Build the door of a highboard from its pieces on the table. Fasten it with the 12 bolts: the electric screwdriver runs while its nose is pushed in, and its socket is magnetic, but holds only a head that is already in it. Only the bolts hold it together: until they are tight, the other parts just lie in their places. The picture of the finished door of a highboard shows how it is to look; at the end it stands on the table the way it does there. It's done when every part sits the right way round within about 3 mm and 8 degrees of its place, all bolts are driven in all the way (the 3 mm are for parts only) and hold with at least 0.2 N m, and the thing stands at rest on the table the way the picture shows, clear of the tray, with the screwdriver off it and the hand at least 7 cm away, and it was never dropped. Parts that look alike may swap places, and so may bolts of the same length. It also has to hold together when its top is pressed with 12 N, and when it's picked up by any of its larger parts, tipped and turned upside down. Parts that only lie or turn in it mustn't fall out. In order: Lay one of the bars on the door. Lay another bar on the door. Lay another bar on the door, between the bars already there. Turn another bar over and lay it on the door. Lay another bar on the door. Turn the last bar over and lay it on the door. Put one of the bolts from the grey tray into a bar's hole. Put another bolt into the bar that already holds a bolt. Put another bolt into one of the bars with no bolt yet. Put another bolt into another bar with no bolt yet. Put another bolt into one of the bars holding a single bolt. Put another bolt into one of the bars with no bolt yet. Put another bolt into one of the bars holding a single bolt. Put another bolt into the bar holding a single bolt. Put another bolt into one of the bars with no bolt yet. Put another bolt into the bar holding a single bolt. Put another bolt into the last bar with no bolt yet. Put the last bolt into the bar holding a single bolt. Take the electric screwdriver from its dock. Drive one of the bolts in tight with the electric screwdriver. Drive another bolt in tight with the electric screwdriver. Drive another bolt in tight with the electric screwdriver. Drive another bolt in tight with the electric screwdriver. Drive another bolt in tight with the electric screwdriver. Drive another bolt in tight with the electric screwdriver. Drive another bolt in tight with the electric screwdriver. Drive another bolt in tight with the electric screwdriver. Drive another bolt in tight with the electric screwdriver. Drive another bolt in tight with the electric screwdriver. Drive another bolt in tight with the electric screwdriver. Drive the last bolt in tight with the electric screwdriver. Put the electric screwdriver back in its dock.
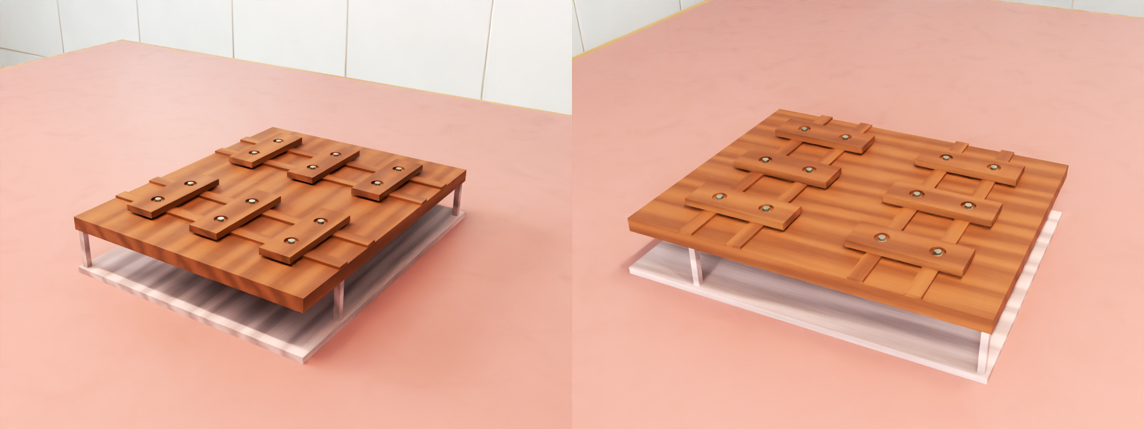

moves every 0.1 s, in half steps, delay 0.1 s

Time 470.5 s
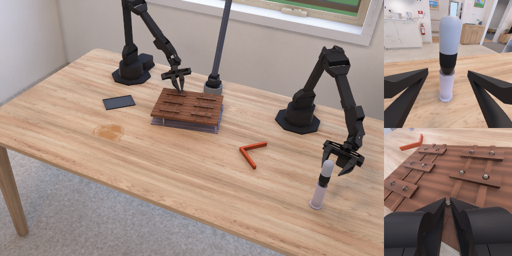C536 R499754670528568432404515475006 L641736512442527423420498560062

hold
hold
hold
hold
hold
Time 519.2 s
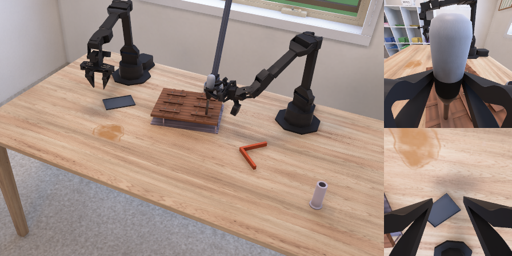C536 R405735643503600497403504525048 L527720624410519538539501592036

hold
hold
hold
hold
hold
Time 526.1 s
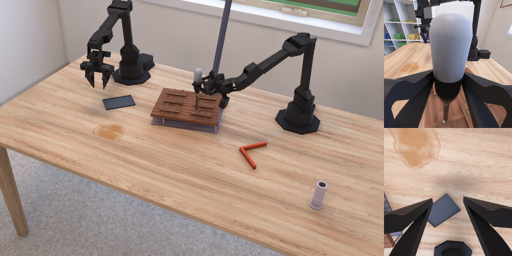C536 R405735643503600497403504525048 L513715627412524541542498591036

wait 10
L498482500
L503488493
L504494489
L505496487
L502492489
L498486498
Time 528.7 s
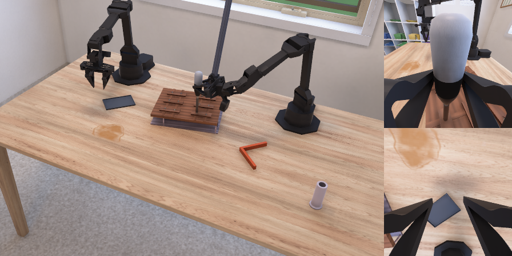C536 R405735643503600497403504525048 L514718626412523541542498591036

L504482489
hold
L499484496
L493486508
L492488512
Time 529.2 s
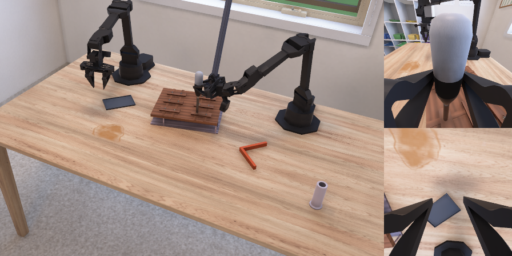C536 R405735643503600497403504525048 L514717626412523541542498591036

hold
L496490509
L500490502
hold
hold
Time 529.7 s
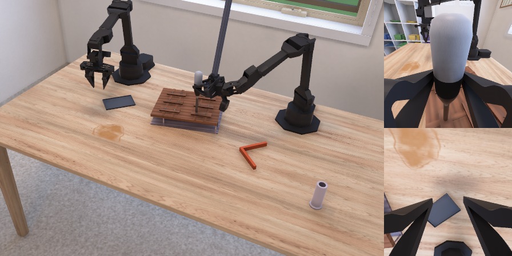C536 R405735643503600497403504525048 L514718626412523541542499591036

L500490500
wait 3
L503492493
L505492487
hold
hold
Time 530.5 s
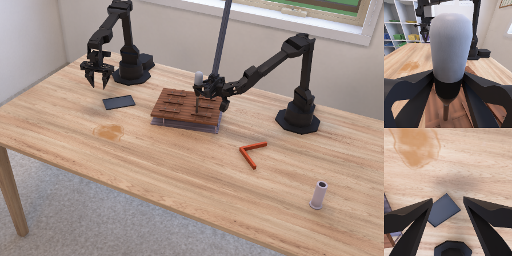C536 R405735643503600497403504525048 L514718626412523541542498591036

L499488494
L495490505
L493490508
hold
L498488502
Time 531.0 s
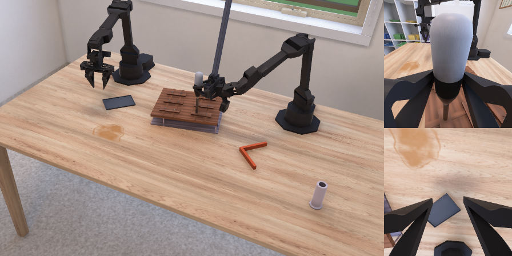C536 R405735643503600497403504525048 L514718626412522541542498591036

L503490493
L505490493
hold
L501490496
L499492496
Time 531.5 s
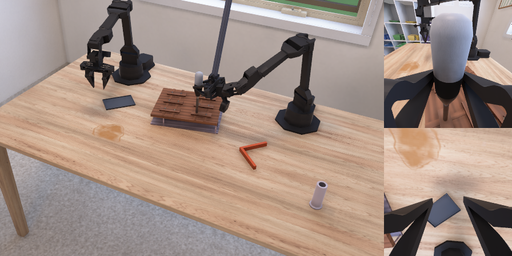C536 R405735643503600497403504525048 L514718626412522542542498591036

L500492498
hold
hold
L500492498498500502500
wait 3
L502496498
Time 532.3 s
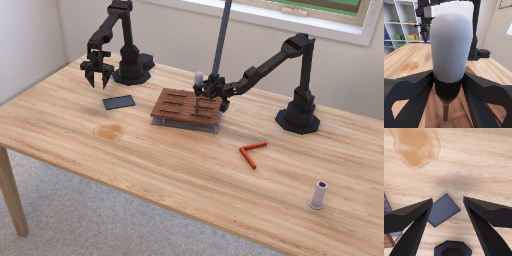C536 R405735643503600497403504525048 L514718626412522541542498591036

L503500497
L506506499
L507512496
L510516498
L510520498
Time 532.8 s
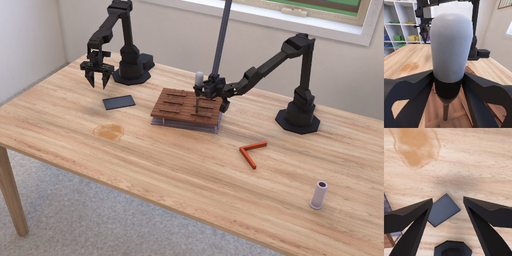C536 R405735643503600497403504525048 L514718626412521542543499591036

L508520500
L508520498
hold
hold
L504518499
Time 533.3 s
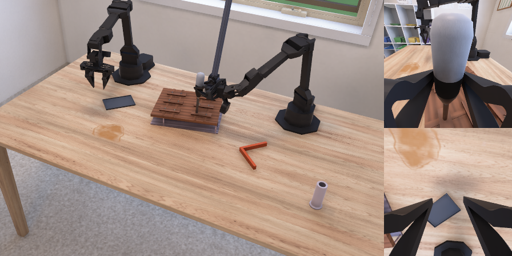C536 R405735643503600497403504525048 L515719626411520541542500591036

hold
L504520499
hold
L504520499
hold
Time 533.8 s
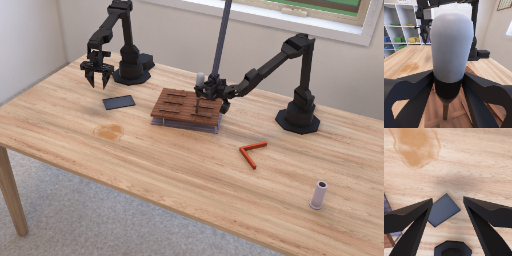C536 R405735643503600497403504525048 L515719626411519541542500591036

L504520499
hold
hold
L502520500
hold
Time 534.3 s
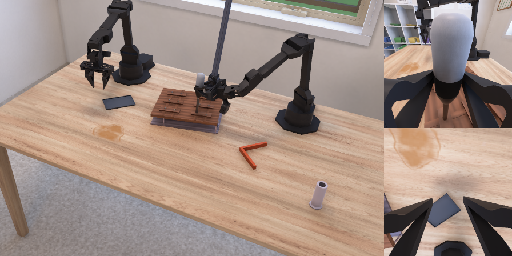C536 R405735643503600497403504525048 L515720626411519541542500591036

hold
L502520500
hold
L502522502
L504522501
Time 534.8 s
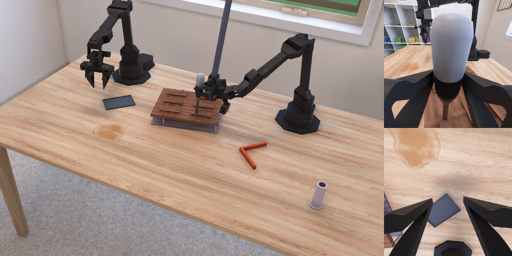C536 R405735643503600497403504525048 L515720626411519541542500591036

hold
hold
L504522501
hold
hold
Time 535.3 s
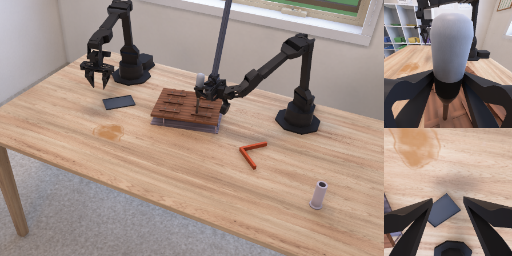C536 R405735643503600497403504525048 L515720626411519541542500591036

hold
hold
hold
hold
hold
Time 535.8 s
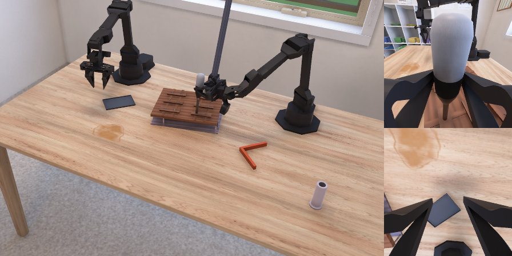C536 R405735643503600497403504525048 L515720626411519541542500591036

hold
hold
hold
hold
hold
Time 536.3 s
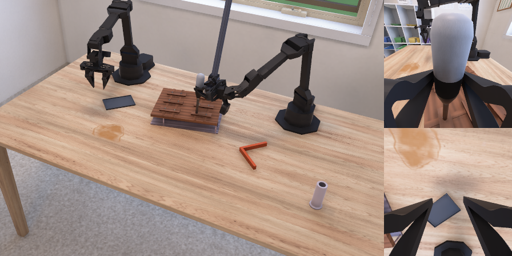C536 R405735643503600497403504525048 L515720626411519541542500591036

hold
hold
hold
hold
hold
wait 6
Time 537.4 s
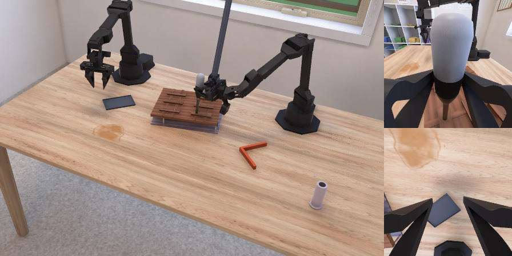C536 R405735643503600497403504525048 L515720626411519541542500591036

hold
hold
hold
hold
hold
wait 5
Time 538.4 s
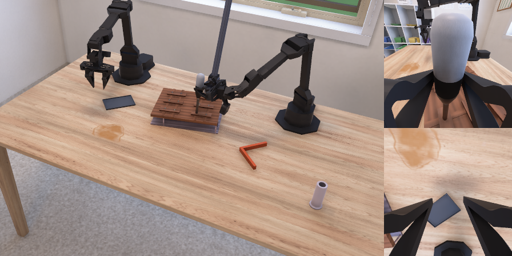C536 R405735643503600497403504525048 L515720626411519541542500591036

hold
hold
hold
hold
hold
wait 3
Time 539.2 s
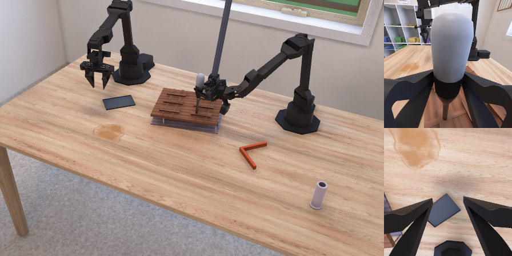C536 R405735643503600497403504525048 L515720626411519541542500591036

hold
hold
hold
hold
hold
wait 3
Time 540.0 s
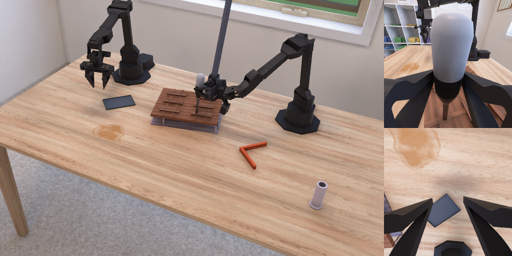C536 R405735643503600497403504525048 L515720626411519541542500591036

hold
hold
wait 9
L504516501
L502484500497500503500
L501444496495500513500
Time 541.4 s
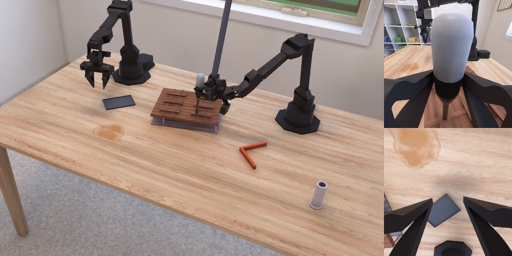C536 R405735643503600497403504525048 L515720626411519541542500591036

L499428496495500515500
L498426498
L496420501
L495410507497500515500
L497408523497504515500
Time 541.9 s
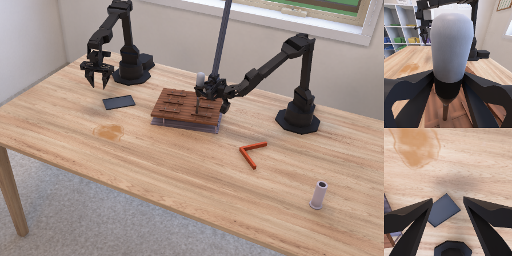C536 R405735643503600497403504525048 L515719626411519541542500591036

L499416543497508513500
L500422567498514509500
L502426585498518509500
L502430592497518507500
L503436589497518507500
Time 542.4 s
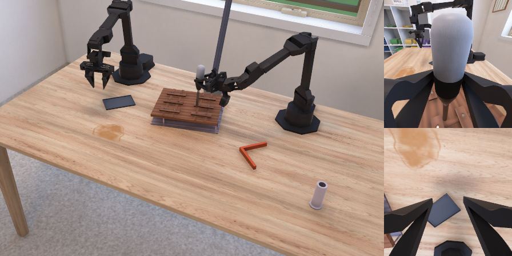C536 R405735643503600497403504525048 L515712633413519546547500589036

L504458573499514504500
L504486554502510502500
L503496532502506502500
L504500518
L502498508
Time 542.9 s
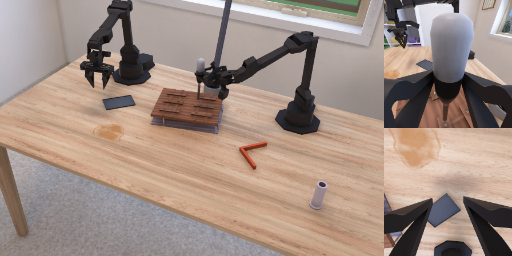C536 R405735643503600497403504525048 L516712646418522553554498584036

hold
hold
hold
L499480504
hold
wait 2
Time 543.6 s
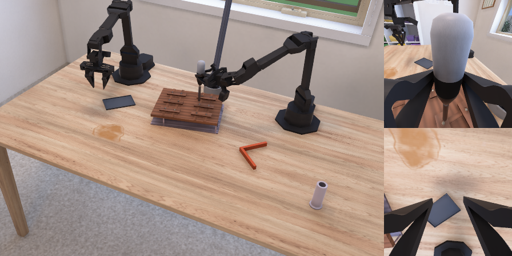C536 R405735643503600497403504525048 L516714647419523554555497584036

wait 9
L500482498
L502490491
L505494487
L504498483
L501494487
L498490500
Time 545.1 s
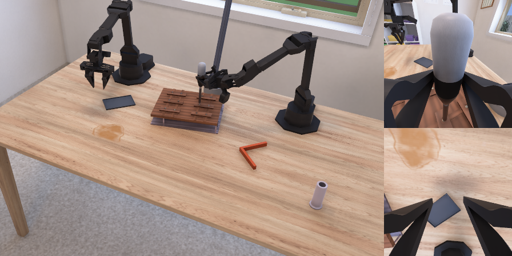C536 R405735643503600497403504525048 L517717646419523555555498583036

L497484503
L499482494
L502480489
hold
L499482496
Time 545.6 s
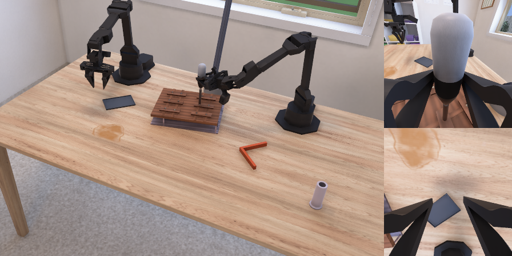C536 R405735643503600497403504525048 L517717645419522554555497583036

L495482507
L494484511
hold
L499482506
L503482493
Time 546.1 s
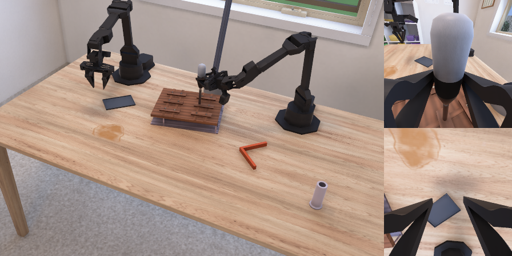C536 R405735643503600497403504525048 L517718645419522554555498584036

L504482489
hold
L499484496
L497484507
L496486511
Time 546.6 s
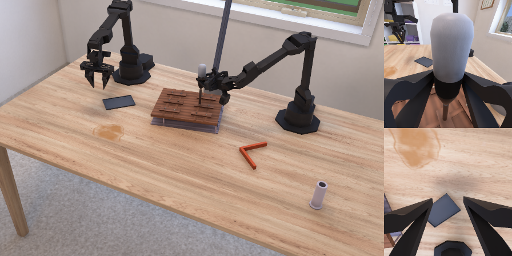C536 R405735643503600497403504525048 L518718645419522554555497583036

hold
L498486509
L501486504
hold
L500486502
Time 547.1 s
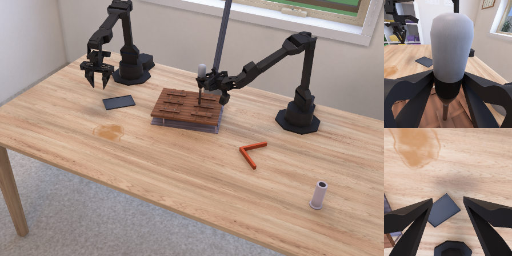C536 R405735643503600497403504525048 L517718645419522554555498584036

L500486502
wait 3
L502490502
L504496501
L506502501
L507508503
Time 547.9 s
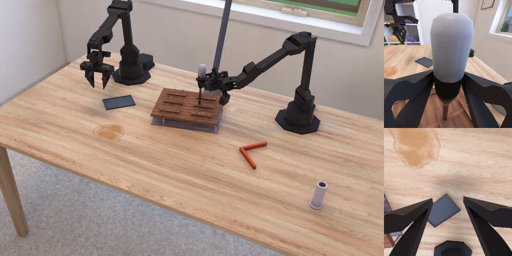C536 R405735643503600497403504525048 L518718645419521554555498584036

L507512503
L509516502
L507518503
hold
hold
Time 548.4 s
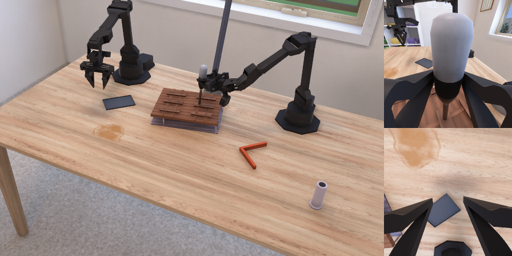C536 R405735643503600497403504525048 L518719645418519554555499584036

L503516505
hold
L503516505
hold
L506516507
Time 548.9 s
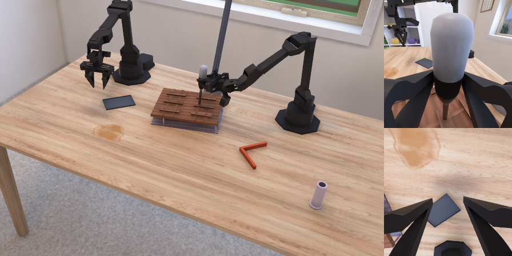C536 R405735643503600497403504525048 L518719644418519554554499584036

hold
L506516507
hold
L506518507
hold
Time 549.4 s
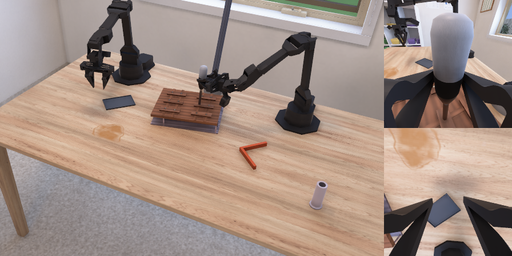C536 R405735643503600497403504525048 L519719644418518554554499584036

hold
L503518505
L503520505
hold
hold
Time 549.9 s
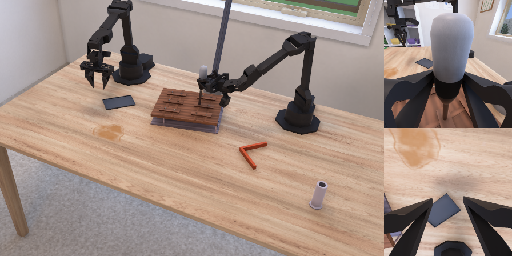C536 R405735643503600497403504525048 L519720644418518554554499584036

hold
hold
hold
L505518505
hold
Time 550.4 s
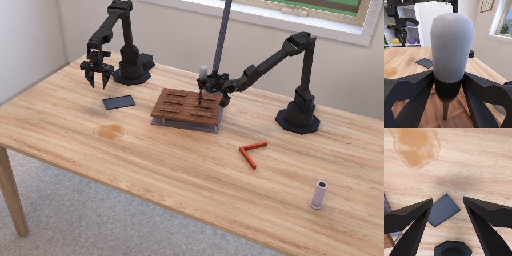C536 R405735643503600497403504525048 L518720644418518554554499584036

L505520505
hold
hold
hold
hold
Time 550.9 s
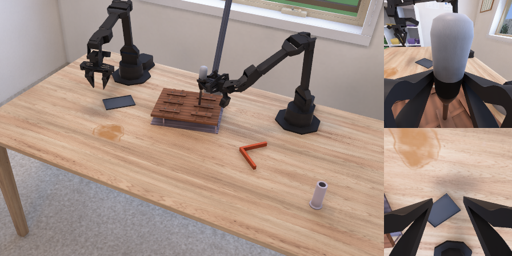C536 R405735643503600497403504525048 L519720644418518554554499584036

hold
hold
hold
hold
hold
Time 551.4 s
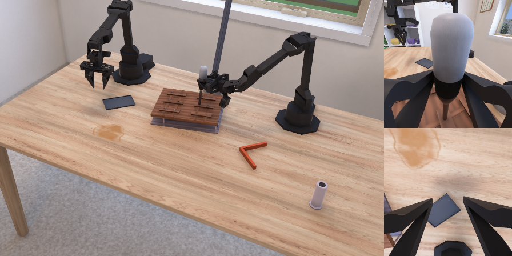C536 R405735643503600497403504525048 L519720644418518554554499584036

hold
hold
hold
hold
hold
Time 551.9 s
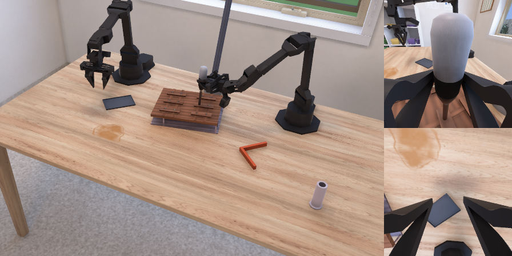C536 R405735643503600497403504525048 L519720644418518554554499584036

L506520507
hold
hold
hold
L506520507
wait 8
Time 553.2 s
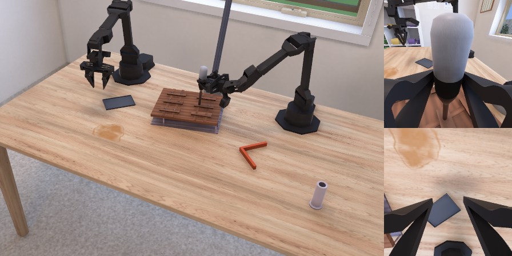C536 R405735643503600497403504525048 L519720644417518553554499584036

hold
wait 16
L506514507
L500480502499502504500
L498444498497500513500
L495432497497500515500
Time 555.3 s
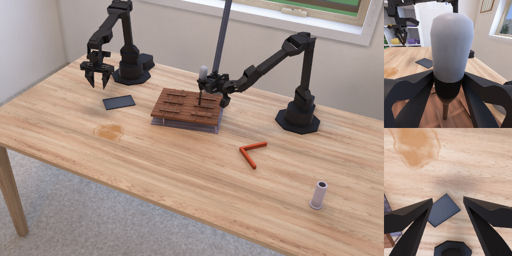C536 R405735643503600497403504525048 L519720644417518553554499584036

L496430499
L499420496
L507410494499498515500
L525416494498498509500
L542434495498496502500
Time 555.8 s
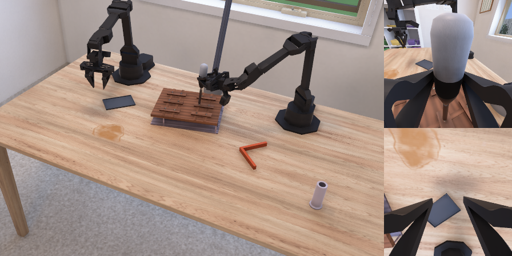C536 R405735643503600497403504525048 L519716645418518554555500584036

L548452496498496498500
L547468498498496498500
L528484498500498500500
L514494497500498502500
L503492497
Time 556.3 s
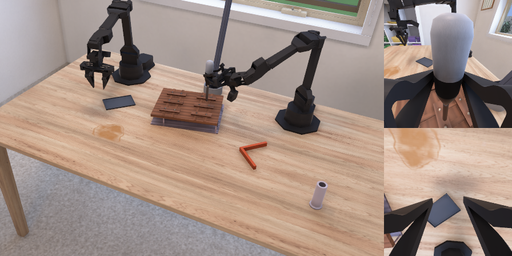C536 R405735643503600497403504525048 L526712644418522553554498584036

L502486498501498504500
L500484498
hold
hold
hold
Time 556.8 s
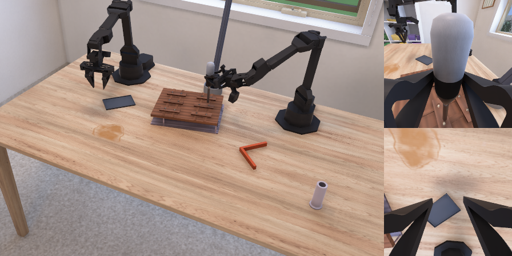C536 R405735643503600497403504525048 L527715644418523552553497585036

hold
hold
hold
hold
hold
L498478498
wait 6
L499480496
L505486493
L508492490
L510496490
L507494492
L500490500
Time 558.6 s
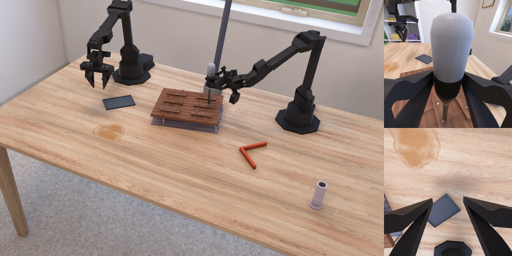C536 R405735643503600497403504525048 L528716644418523553553497584036

hold
L499484494
L502482489501500506500
L501482487
L498482492
